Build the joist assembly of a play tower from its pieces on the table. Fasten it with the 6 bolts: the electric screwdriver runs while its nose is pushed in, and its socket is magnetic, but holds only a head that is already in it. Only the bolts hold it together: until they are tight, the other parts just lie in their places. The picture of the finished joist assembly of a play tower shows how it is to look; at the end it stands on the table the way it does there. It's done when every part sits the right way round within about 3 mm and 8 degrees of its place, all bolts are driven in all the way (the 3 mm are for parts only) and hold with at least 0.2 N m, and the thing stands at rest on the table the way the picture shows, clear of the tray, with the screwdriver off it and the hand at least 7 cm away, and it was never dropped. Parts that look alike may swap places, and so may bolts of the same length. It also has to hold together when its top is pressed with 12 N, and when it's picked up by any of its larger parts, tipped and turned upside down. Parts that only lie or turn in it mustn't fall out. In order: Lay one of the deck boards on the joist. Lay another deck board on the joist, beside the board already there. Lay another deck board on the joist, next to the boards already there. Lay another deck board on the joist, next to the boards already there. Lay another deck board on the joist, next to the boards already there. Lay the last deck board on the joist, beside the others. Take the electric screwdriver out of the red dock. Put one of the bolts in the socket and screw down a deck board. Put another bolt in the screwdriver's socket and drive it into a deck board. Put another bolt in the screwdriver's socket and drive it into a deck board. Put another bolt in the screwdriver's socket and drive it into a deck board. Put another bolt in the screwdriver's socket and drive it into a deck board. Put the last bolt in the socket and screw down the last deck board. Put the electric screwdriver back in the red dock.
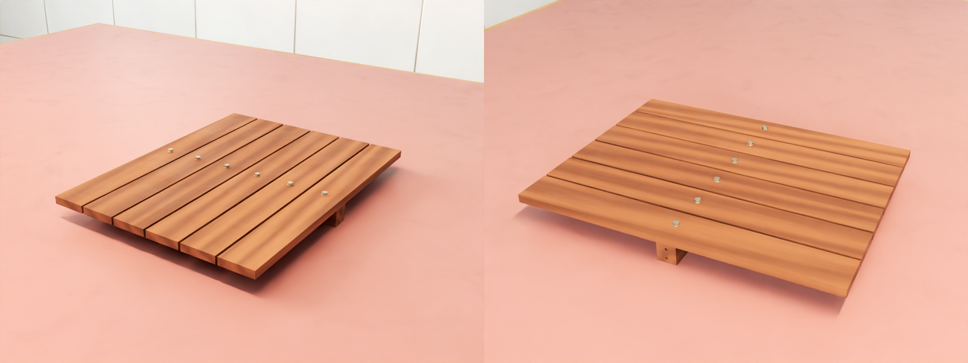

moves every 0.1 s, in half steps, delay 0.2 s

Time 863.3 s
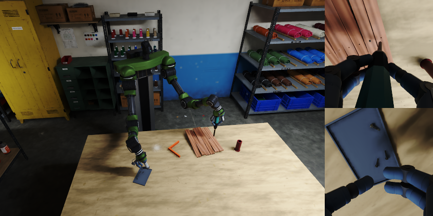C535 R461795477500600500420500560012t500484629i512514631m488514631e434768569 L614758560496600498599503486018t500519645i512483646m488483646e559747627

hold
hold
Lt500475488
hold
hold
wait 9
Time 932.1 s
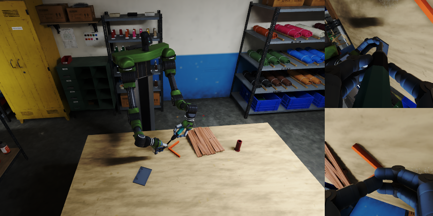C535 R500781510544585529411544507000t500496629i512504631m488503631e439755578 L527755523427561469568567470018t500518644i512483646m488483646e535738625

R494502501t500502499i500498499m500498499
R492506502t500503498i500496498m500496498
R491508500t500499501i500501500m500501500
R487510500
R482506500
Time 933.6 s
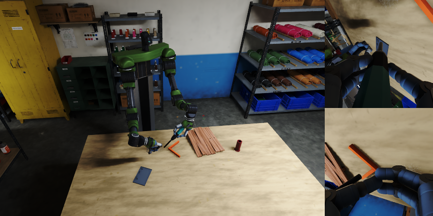C535 R489775506544585529411544507000t500496628i512503630m488503631e435753575 L527755523427561469568567470018t500518644i512483646m488483646e535738625

hold
hold
Rt500503498i500496498m500496498
Rt500501500i500499499m500499499
Rt500503498i500496498m500496498
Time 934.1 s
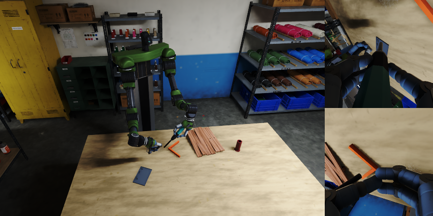C535 R489775506544585529411544507000t500496629i512504631m488504631e435753575 L527755523427561469568567470018t500518644i512483646m488483646e535738625

Rt500499501i500500499m500501500
R507504505t500499500
R516514510
R526528517t500504498i500495498m500496498
R531536518t500502499i500498499m500498498
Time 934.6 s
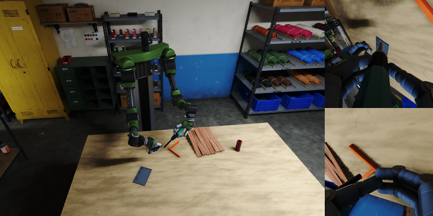C535 R490776506544585529411544507000t500496629i512504630m488504631e435753575 L527755523427561469568566470018t500518644i512483646m488483646e535738625

R532538520t500505498i500495499m500495498
R532534520t500500501i500500499m500500499
R524526517498500501500i500500499
Rt500498501i500501500m500501500
R505504506t500504497i500494498m500495497
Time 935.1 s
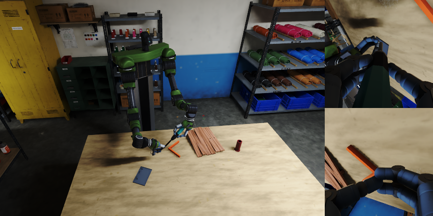C535 R496783509544585529411544507000t500497629i512504631m488503631e437755578 L527755523427561469568567470018t500518644i512483646m488483646e535738625

R502498504t500503498i500495498m500496498 Li500521491
hold
Rt500499501i500501500m500501500
hold
hold
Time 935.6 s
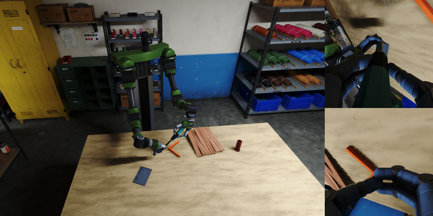C535 R497785510544585529410544507000t500496628i512503630m488503631e438756579 L527755523427561469568567470018t500518644i512483646m488483646e535738625

Rt500503498i500495498m500496498
Rt500500499i500499499m500499499
Rt500504498i500495498m500495498
Rt500499501i500501500m500501500
Ri500500499
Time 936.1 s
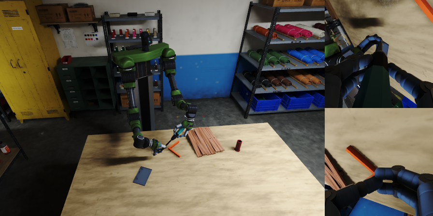C535 R498785510544585529410544507000t500496628i512503631m488503631e438756579 L527755523427561469568567470018t500518644i512483646m488483646e535738625

Ri500501500
Ri500499499m500500499
Rt500501500m500499499
Rt500501499
hold
